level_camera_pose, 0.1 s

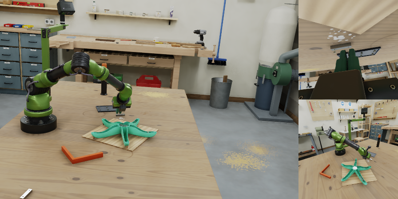R -129 582 1608, -20 73 66, -96 0 -29, 6. Camera 626, 2 30 95, 100 -7 0
R468646652480573566404500471006

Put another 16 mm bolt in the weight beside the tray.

R468647651480572566404500471000
